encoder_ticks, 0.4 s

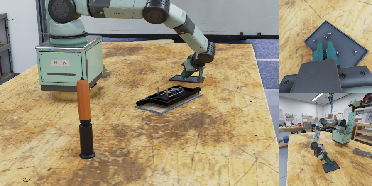R joints 3 86 38 66 7 57 -122, 455 276 29, -46 62 -63, 80 60 1, 11. Camera 637 -1728 570, -19 94 -30, 98 19 -2
2082,3022,2482,2800,2127,2698,660,11

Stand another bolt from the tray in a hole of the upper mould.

2081,3019,2468,2813,2153,2676,651,11
